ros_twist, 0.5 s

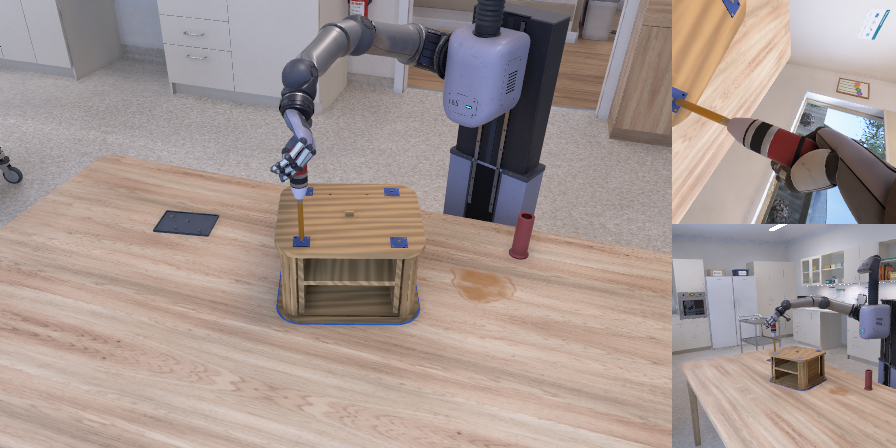R 746 20 363, 76 -6 -64, 8 100 -1, 0, tips 15 43 100, 17 47 106, 4 36 100, -11 40 102. Base. Camera 1387 764 912, -60 -57 -56, -69 72 1

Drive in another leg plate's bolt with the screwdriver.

twist: {linear: {x: -0.013, y: -0.010, z: -0.009}, angular: {x: 0.01, y: -0.03, z: 0.00}}
gripper: {position: 0.000}
thumb: {thumb_x: 0.000, thumb_y: 0.000, thumb_z: 0.000}
index: {index_x: 0.000, index_y: 0.000, index_z: 0.000}
middle: {middle_x: 0.000, middle_y: 0.000, middle_z: 0.000}
ring: {ring_x: 0.000, ring_y: 0.000, ring_z: 0.000}
cmd_vel: {linear: {x: 0.000, y: 0.000}, angular: {z: 0.000}}
